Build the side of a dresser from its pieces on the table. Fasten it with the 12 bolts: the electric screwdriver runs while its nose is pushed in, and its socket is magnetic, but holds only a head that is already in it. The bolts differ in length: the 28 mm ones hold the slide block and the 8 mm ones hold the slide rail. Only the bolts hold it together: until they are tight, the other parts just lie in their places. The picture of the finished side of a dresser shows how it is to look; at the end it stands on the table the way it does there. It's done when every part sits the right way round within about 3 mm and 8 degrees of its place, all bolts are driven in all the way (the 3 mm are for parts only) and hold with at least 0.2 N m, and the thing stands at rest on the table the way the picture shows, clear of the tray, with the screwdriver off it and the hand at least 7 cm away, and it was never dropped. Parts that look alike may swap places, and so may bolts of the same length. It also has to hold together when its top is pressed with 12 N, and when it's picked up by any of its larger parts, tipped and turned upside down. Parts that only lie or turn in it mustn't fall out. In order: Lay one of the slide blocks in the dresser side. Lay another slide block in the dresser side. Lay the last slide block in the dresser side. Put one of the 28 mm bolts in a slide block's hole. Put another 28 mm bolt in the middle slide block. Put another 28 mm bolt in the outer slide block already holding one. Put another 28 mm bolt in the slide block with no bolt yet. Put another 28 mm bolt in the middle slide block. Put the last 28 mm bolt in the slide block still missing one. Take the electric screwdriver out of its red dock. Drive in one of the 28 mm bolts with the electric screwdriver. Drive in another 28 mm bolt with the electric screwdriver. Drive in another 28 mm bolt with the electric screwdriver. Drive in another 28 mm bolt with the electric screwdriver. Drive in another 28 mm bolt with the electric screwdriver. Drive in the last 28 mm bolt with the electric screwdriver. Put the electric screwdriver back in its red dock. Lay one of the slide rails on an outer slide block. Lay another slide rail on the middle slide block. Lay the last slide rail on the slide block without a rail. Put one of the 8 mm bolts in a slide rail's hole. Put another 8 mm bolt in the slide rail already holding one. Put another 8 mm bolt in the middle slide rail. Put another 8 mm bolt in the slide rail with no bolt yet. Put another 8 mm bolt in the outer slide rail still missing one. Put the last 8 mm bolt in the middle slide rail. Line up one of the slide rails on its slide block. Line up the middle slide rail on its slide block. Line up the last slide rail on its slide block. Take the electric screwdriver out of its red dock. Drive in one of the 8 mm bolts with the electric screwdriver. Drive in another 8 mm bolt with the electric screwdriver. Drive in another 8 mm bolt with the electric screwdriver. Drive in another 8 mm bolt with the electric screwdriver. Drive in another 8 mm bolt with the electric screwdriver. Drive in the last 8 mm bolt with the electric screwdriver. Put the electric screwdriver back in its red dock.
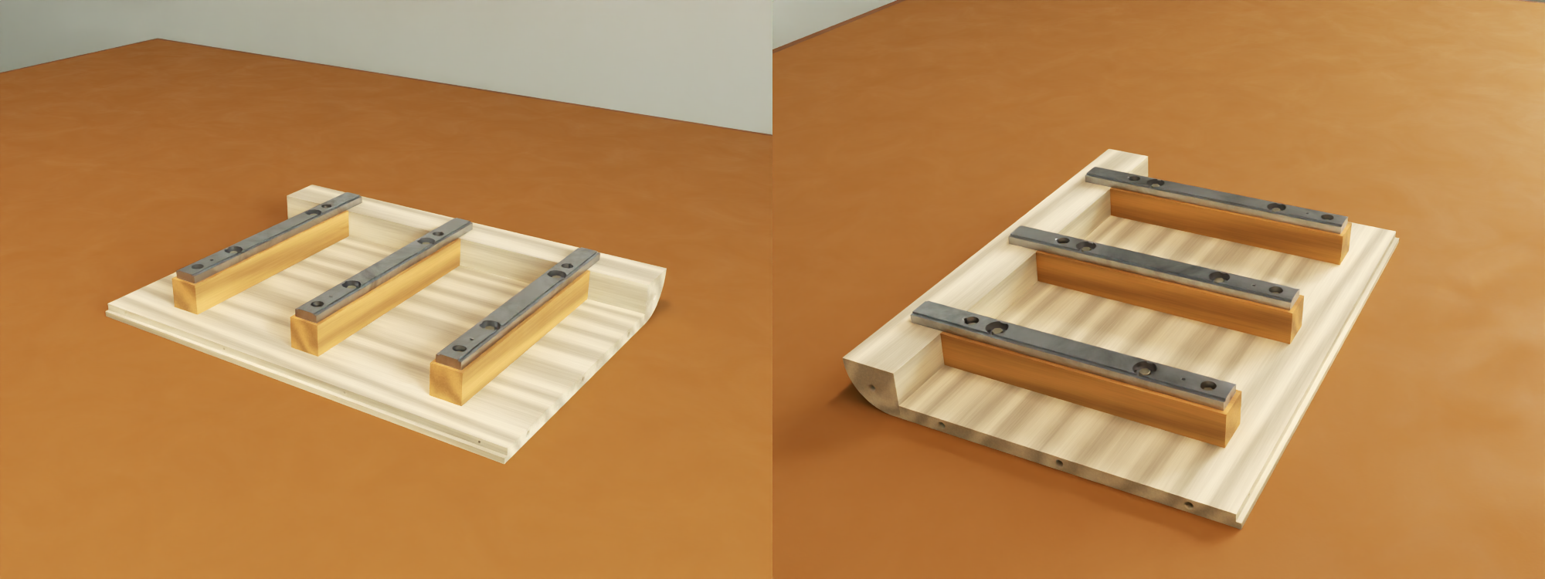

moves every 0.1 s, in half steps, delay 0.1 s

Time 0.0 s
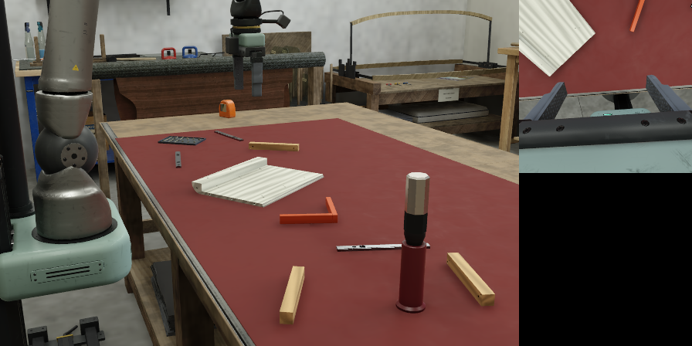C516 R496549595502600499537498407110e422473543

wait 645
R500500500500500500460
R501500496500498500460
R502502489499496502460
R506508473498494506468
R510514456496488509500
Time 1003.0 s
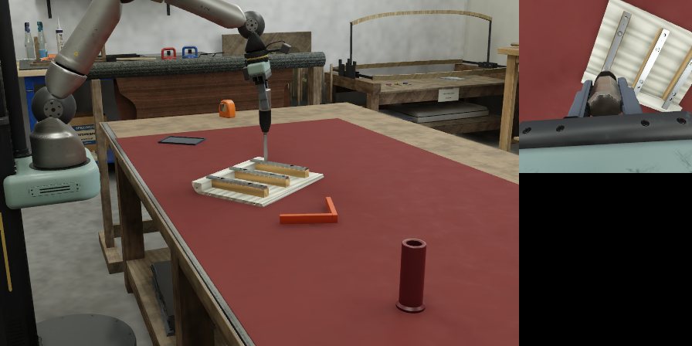C516 R508573682519598495486498401033e411487676

hold
hold
hold
hold
hold
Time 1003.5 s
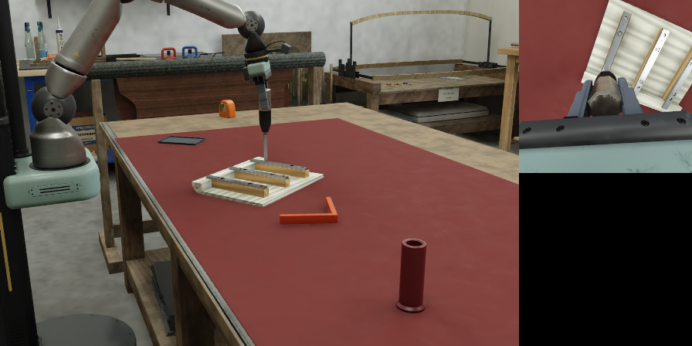C516 R508573682519598495486498401033e411487676

hold
hold
hold
hold
hold
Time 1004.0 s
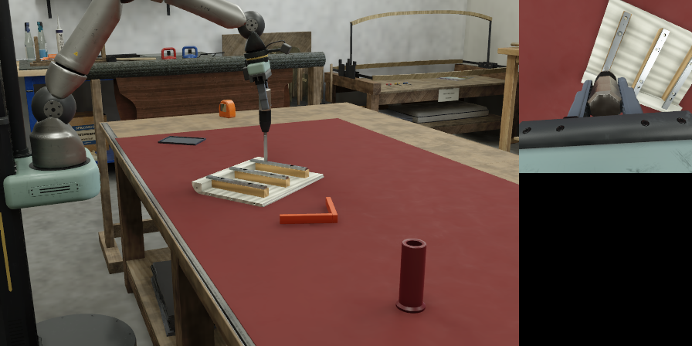C516 R508573682519598495486498401033e411487676

R500512500
R500510500
R500506500
R500502500
R500496500
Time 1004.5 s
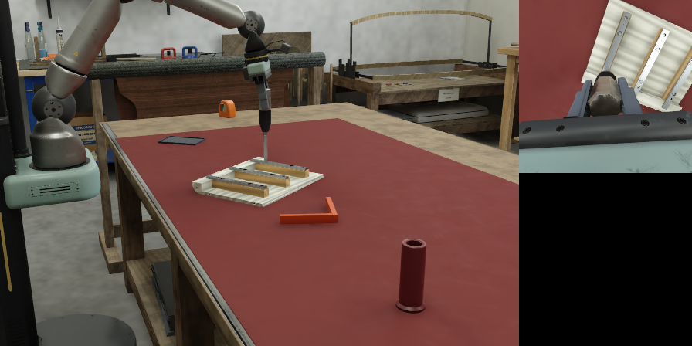C516 R508573682519598495486498401033e411487676

R500492500
R500490500
R500486500
R500480500
R498482499
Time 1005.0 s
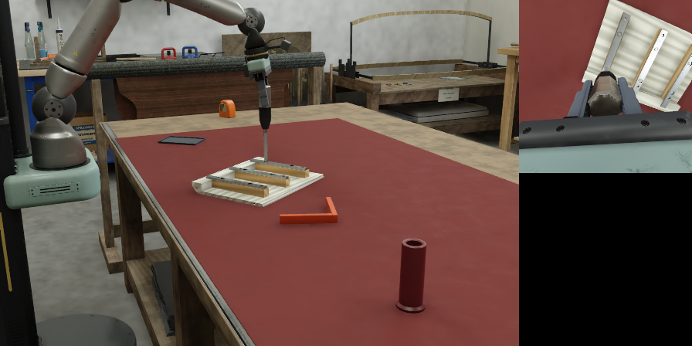C516 R508570682519598495486498401033e410487676

R499476490500496500500
R503468478500490500500
R505458460500482500500
R503452445500476500500
R504452428500470500500
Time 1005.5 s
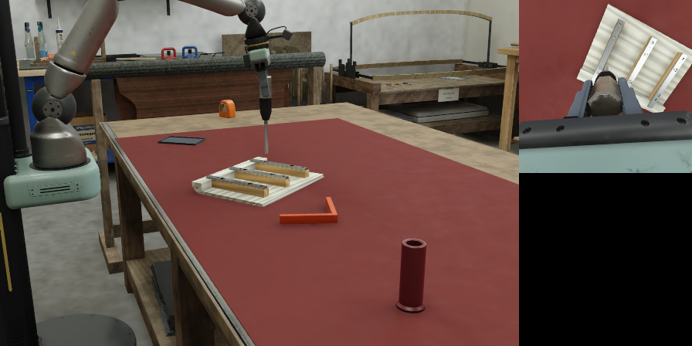C516 R509561674519598498499498400033e408485671

R506456422500464500500
R507462421500462500500
R505468420500464500500
R505478420500464500500
R504486421500464500500
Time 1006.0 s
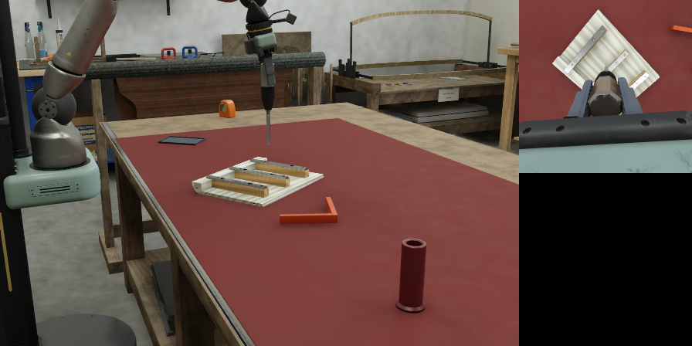C516 R510552653519598505533498406033e410486660

R504494433500470500500
R504500447501476498500
R503502466499484497500
R501502481498492499500
R499502494
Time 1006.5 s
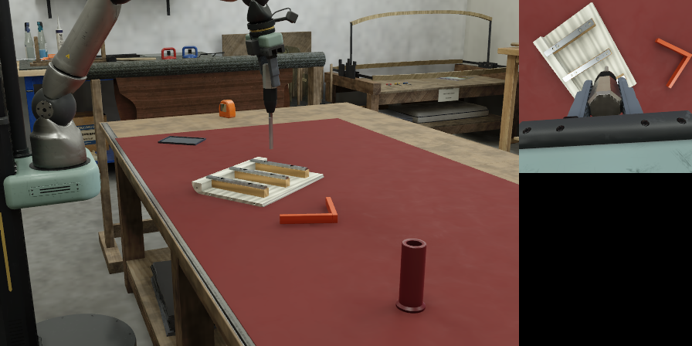C516 R510552640518598508551498414033e413488654

R499500497
hold
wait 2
B500499500
B500495500
B499489500
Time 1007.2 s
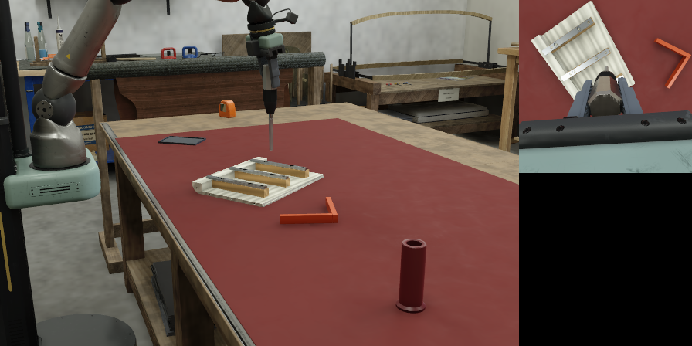C516 R510552640518598508551498414033e413488653

B499481500
B500473500
B500466500
B499460500
B499455500
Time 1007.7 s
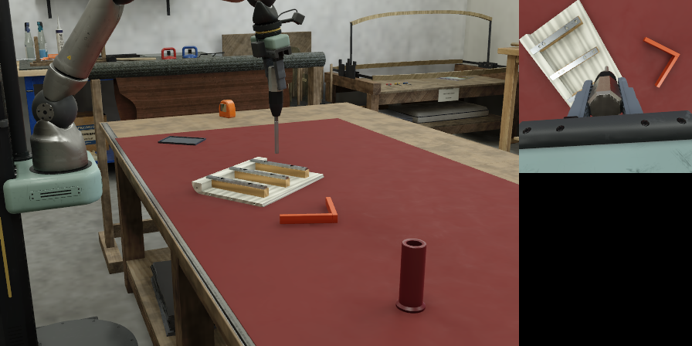C516 R515552627518598508551498414033e418488638

B499449500
B499444500
B499440499
B499437499
B499434500
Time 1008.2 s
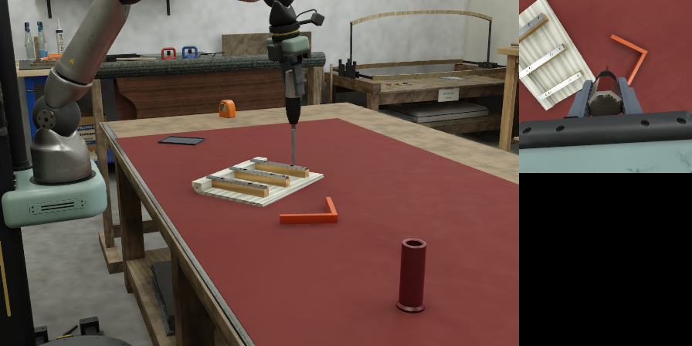C516 R526552598518598508551498414033e429488609

B499431500
B499429500
B499429500
B499429500
B499430500
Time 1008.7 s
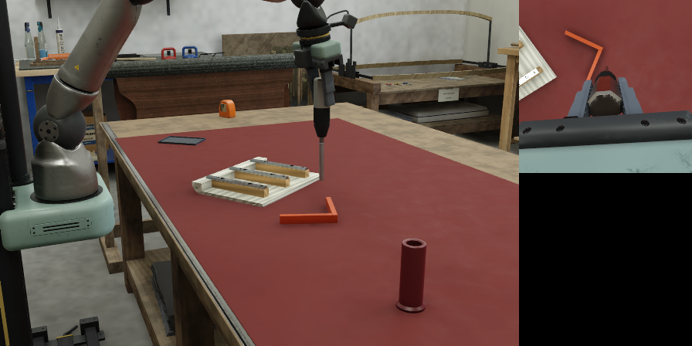C516 R539552562518598508551498414033e443488573

B499432500
B499434500
B499437499
B499440499
B499445500
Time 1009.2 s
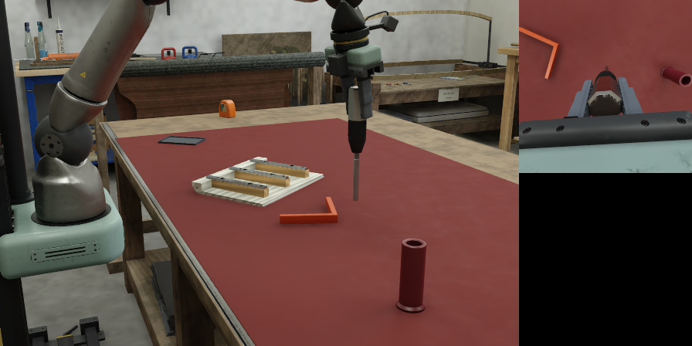C516 R552552528518598508551498414033e456488539

B499450500
B500456500
B500462500
B499468500
B499474500
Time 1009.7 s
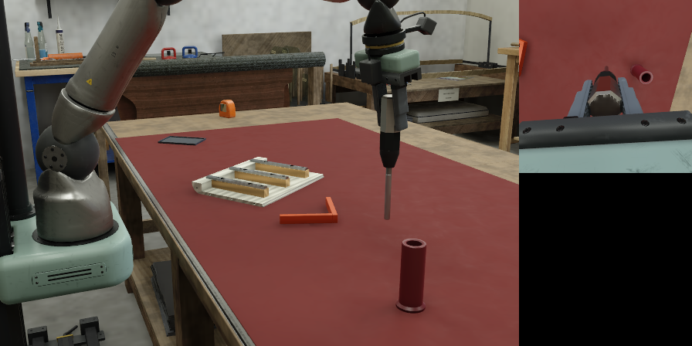C516 R561552505518598508551498414033e464488517

B500481500
B500489500
hold
hold
hold
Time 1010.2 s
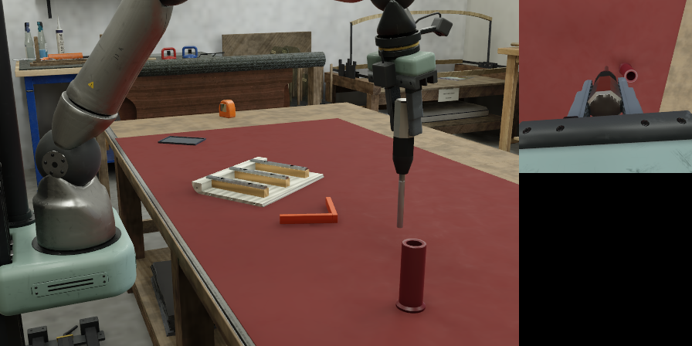C516 R563552498518598508551498414033e466488512

hold
hold
hold
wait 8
R499494497500498500500
R500490493500496500500
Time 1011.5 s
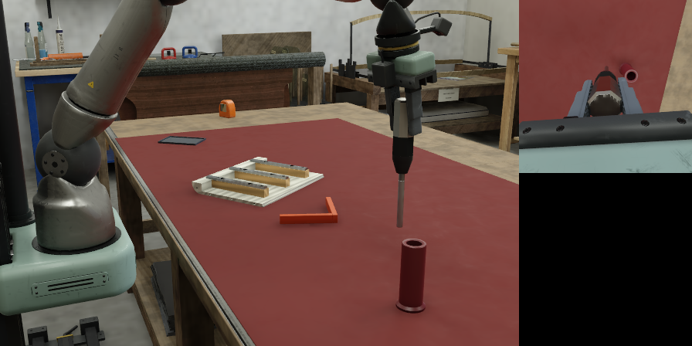C516 R563552498518598508551498414033e466488512

R502484482500492500500
R504476469500486500500
R504472455500480500500
R504474443500474500500
R504488443500474500500
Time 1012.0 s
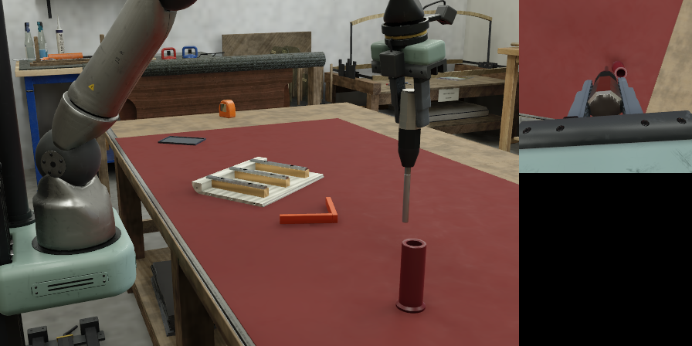C516 R564546488516598511564498423033e469491506

R503504452500478500500
R503512471500484500500
R501516484500492500500
R500512493500496500500
R499508497
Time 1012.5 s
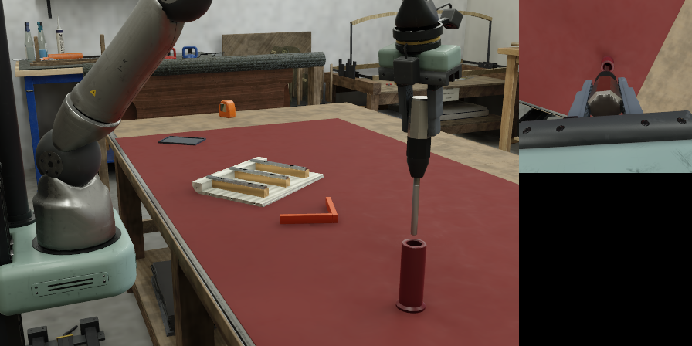C516 R564549480515598513574498432033e472495501

hold
R500500500
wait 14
R500500500
R500504500
R500512500
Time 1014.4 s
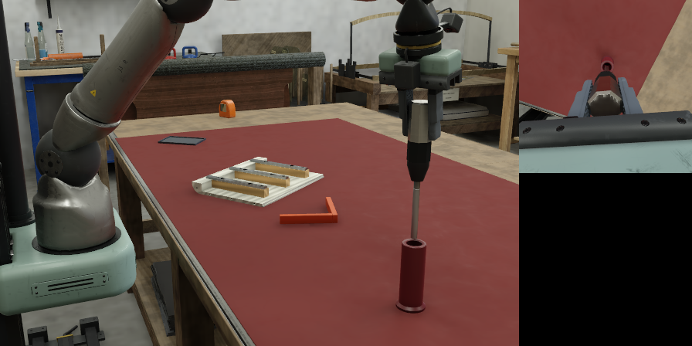C516 R564550480515598513574498432033e472495501

R500520500
R500530500
R500540500
R500550500
R500558500
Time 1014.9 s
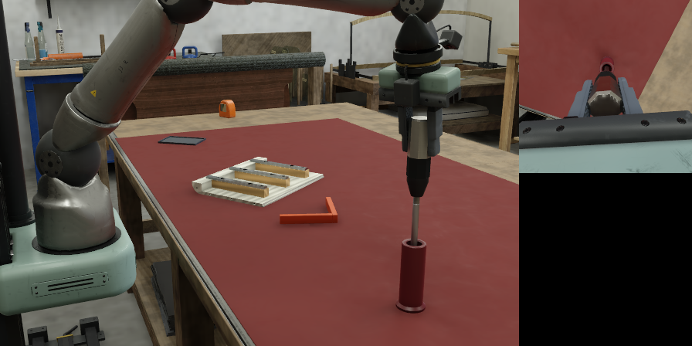C516 R564559480515598513574498432033e473495501

R500560500
R499558502
R497550501
R500536500
R500524500
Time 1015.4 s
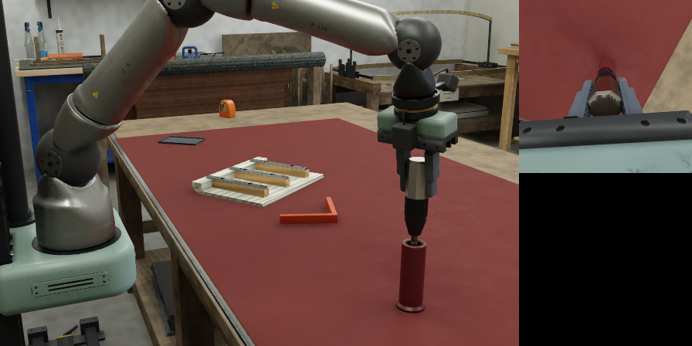C516 R564575480515598513574498432033e475497500

R500518500
R500512500
R500506500
R500502500
hold
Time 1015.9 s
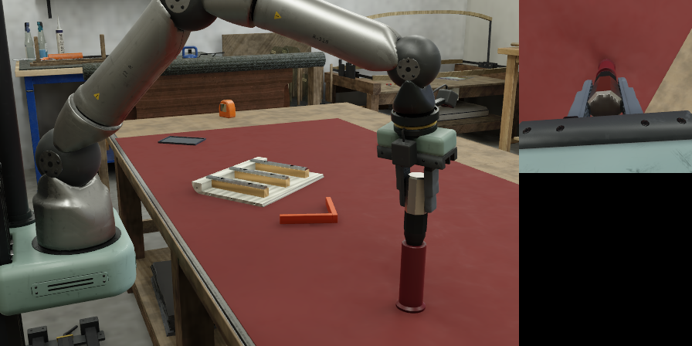C516 R565579480515598513574498432033e476498500

hold
hold
hold
R500504500501500498523
hold
R500502500500500500500
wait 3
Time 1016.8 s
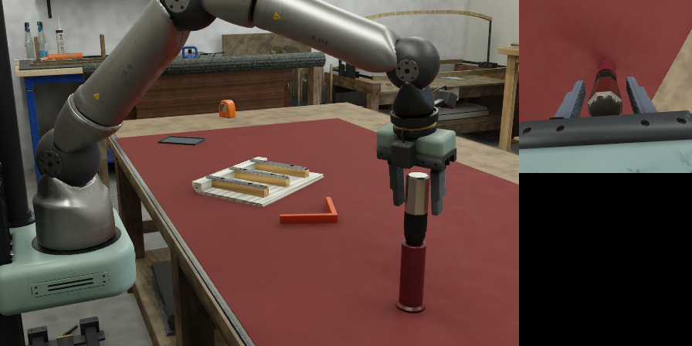C516 R564579480515598513574498432056e475498500

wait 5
R500498500
R500494500
R497482498
R496470495
R494456494
R493446493
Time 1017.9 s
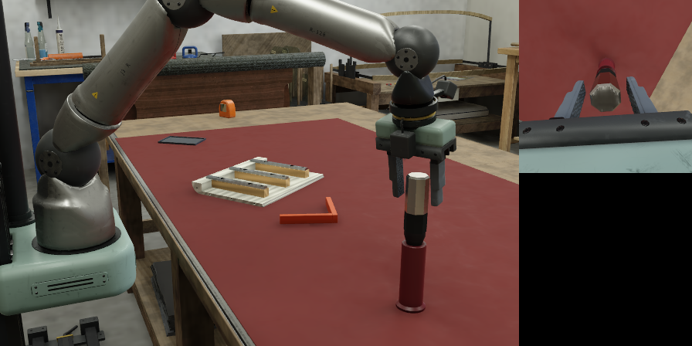C516 R564573479515598513574498432056e474496500

R493446493
R496452492
R496468495
R497482498
R498492499
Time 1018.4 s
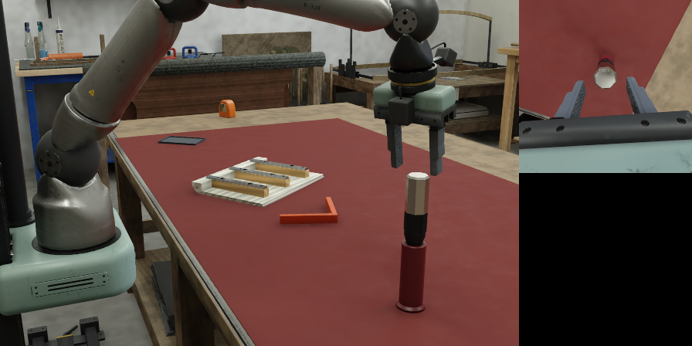C516 R562562478515598513574498432056e471494500

hold
hold
R502500501
hold
hold
hold
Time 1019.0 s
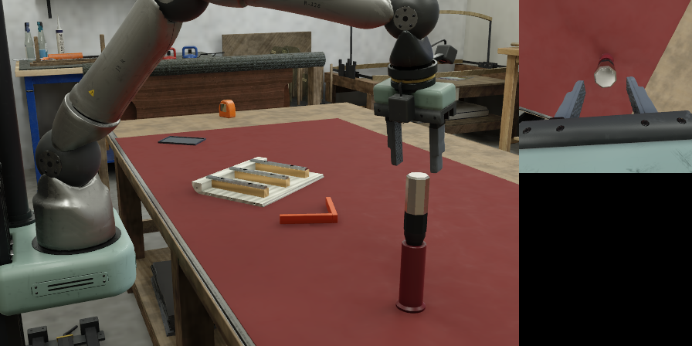C516 R562561478515598513574498432056e471494500

hold
hold
hold
hold
hold
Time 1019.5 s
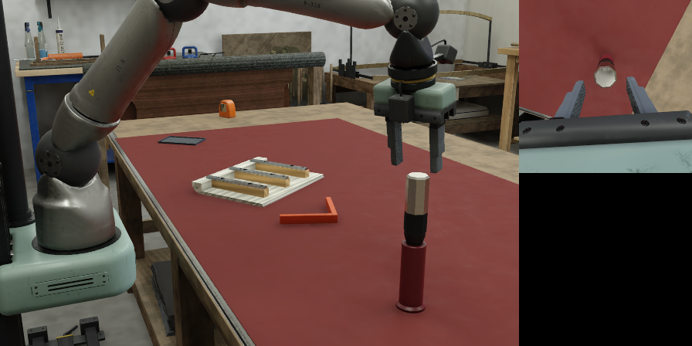C516 R562562478515598513574498432056e471494500

done
